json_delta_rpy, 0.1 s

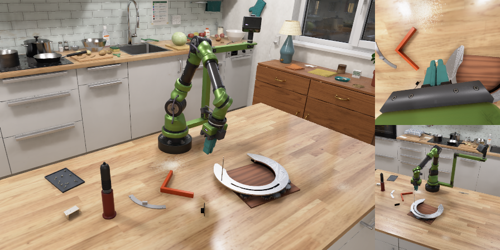R 315 -65 146, -19 -8 -98, -8 99 -7, 6. Camera 1101 -796 747, -71 56 -42, 61 79 3

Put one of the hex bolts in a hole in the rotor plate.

{"arm": {"position": {"x": 5.2, "y": 16.8, "z": -7.0}, "rotation": {"roll": -0.2, "pitch": 2.3, "yaw": 4.4}, "grip": 0.00}}
